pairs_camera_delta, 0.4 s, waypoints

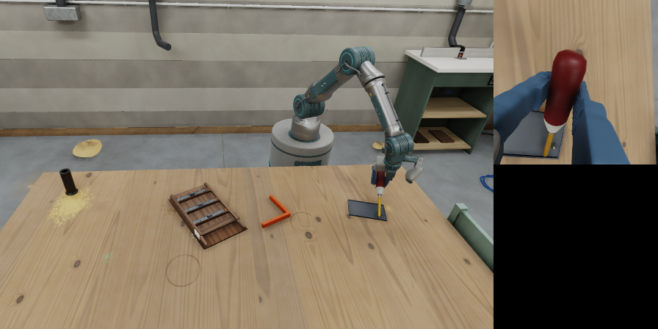R 584 74 1370, 13 59 80, 96 12 -24, 32. Base. Camera 1654, 3 -82 -56

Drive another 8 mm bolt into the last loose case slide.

position x=+0 y=-3 z=-4 rotation rx=-2.5 ry=+10.7 rz=-5.0 grip=-9 | base forward=+0 left=+0 turn_left=+0.0
